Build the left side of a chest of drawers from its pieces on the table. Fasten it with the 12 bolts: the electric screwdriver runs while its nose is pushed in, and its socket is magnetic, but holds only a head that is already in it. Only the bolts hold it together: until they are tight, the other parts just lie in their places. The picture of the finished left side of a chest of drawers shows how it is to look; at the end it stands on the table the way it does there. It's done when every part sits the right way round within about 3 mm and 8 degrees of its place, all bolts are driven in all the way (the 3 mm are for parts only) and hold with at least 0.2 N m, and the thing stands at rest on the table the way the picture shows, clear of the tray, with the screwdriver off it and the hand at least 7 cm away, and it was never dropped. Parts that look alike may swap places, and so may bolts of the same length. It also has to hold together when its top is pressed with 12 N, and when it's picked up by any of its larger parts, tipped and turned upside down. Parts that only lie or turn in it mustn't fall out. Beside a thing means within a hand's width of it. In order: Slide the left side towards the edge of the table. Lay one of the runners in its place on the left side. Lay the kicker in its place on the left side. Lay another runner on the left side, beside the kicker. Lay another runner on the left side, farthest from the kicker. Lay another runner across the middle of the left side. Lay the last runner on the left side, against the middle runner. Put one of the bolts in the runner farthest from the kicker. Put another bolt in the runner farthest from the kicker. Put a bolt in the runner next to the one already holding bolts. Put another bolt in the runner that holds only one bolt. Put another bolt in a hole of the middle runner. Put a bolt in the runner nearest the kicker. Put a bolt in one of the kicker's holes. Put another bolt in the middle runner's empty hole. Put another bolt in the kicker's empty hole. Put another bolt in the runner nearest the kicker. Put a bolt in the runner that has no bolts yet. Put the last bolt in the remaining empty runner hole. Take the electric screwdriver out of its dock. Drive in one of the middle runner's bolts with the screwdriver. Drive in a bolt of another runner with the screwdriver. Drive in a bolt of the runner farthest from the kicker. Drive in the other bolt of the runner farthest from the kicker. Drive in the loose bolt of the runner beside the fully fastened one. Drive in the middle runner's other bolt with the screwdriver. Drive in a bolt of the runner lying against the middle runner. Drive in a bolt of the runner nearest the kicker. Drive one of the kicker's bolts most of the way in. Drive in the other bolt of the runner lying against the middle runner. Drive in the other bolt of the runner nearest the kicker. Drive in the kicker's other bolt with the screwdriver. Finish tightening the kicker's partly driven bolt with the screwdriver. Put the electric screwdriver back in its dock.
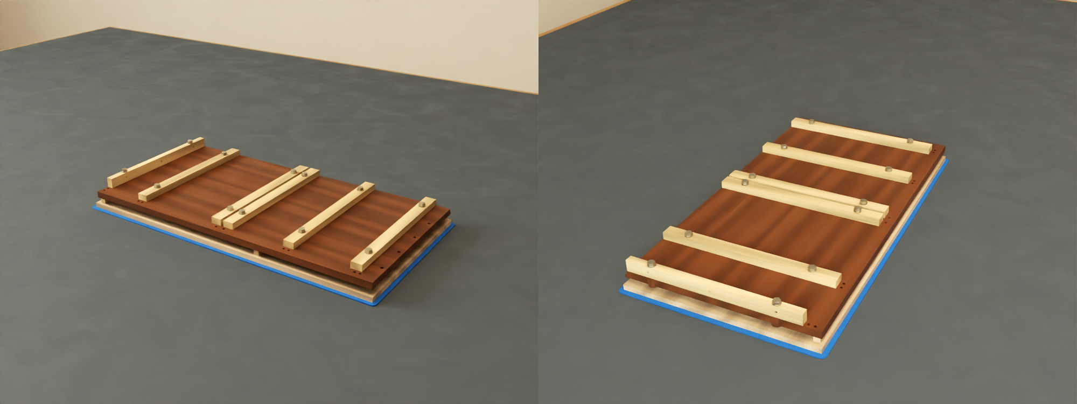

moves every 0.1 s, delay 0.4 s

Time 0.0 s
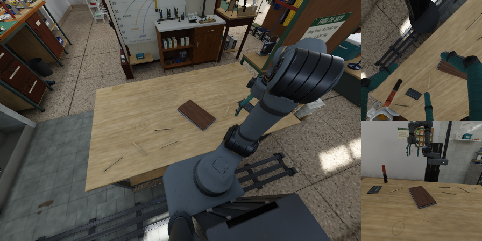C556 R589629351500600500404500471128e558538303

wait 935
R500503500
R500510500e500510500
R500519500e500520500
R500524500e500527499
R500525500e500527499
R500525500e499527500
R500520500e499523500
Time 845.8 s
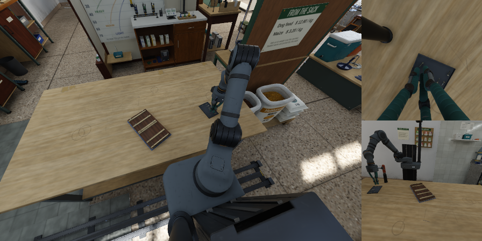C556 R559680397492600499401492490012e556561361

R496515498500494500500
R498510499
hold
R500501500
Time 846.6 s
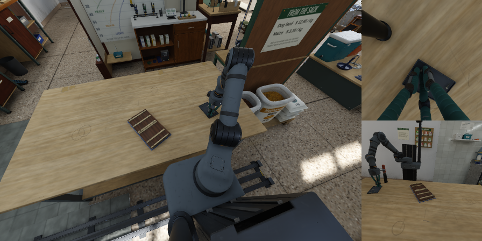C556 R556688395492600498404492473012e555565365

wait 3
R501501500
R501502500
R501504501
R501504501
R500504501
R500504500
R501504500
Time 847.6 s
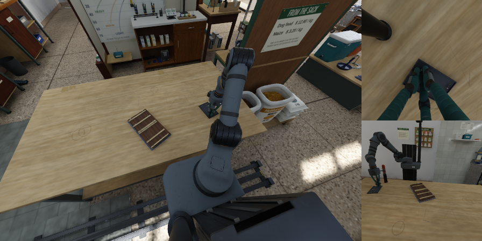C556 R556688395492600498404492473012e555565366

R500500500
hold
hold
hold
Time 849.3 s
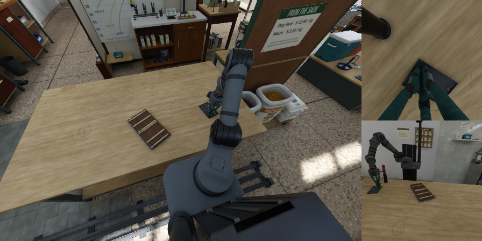C556 R557690395492600498404492473006e556566366

hold
hold
hold
hold
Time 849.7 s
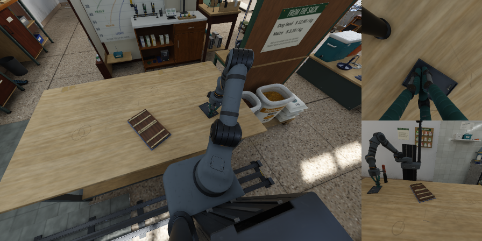C556 R557690395492600498404492473005e556566366

hold
hold
hold
hold
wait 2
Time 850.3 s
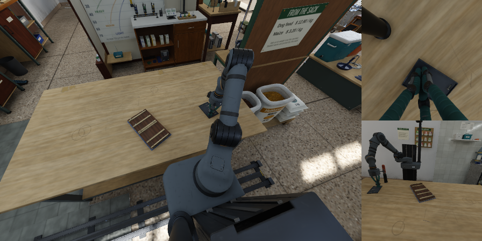C556 R557690395492600498404492473004e556566366

hold
hold
hold
hold
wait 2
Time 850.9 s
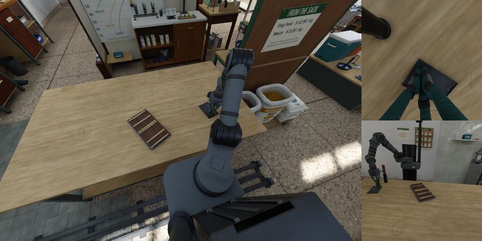C556 R557690395492600498404492473004e556566366

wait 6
R500499500
R498493499
R495485498
R486479494500500501500
R476478489498499503500
R467482486496498505500
R461486484494497508500
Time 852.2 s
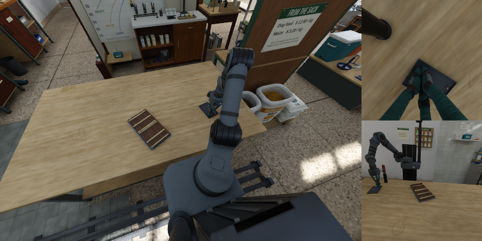C556 R555685395492600498404492473004e555564364

R457490481493496511500
R456493479492496513500
R456494479492496513500
R456495479492496514500
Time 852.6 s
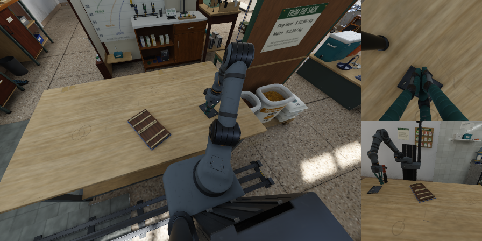C556 R543679389486599493406485471004e549558360

R455496479493496514500
R455496479493496515500
R455496479492496515500
R455497479492496515500
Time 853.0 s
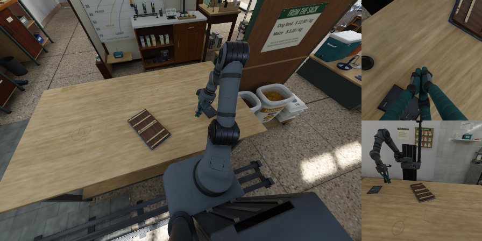C556 R524676380470593481412465468004e544558361

R456497479493497515500
R456497479493497515500
R457496479493497516500
R458496480493497516500
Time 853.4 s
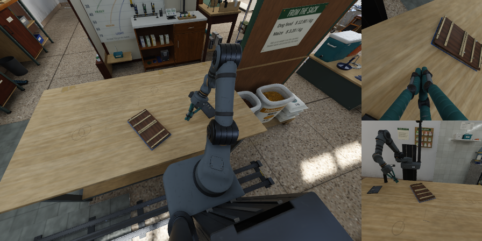C556 R502674370451581468425442468004e540562365

R458497480493497516500
R457498481493498516500
R456500482493498516500
R456500481494498516500
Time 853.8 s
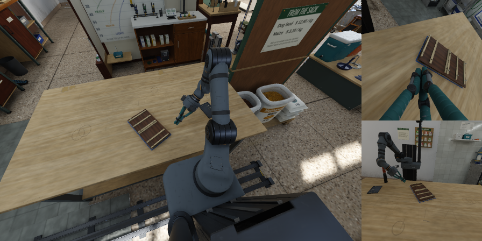C556 R486672362438567459439426471004e534568370

R456502480494499515500
R457504480494500514500
R462508482495500511500
R467512486497500508500
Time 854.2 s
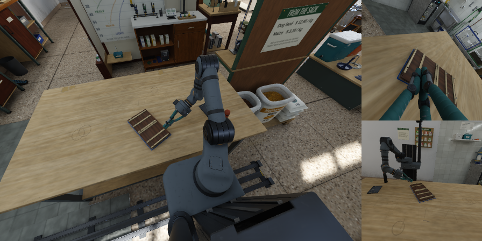C556 R468672354427547450459412477004e524580377

R477516490499500505500
R487518494
R495512497
hold
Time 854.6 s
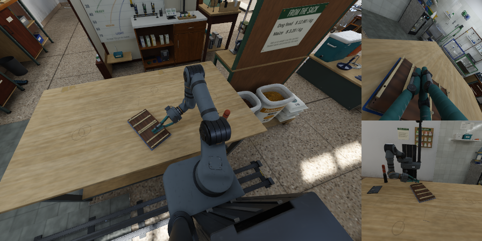C556 R450676346421530446475404484004e511594380

hold
hold
hold
hold
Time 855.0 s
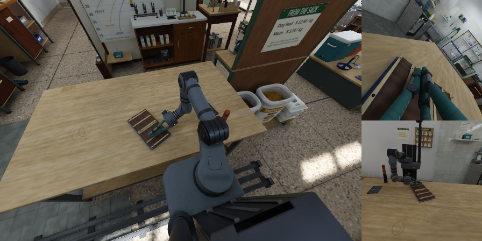C556 R447680345421529447476404484004e507600380

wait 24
R499501498
R499501495
R498502491
R497503490
R497504489
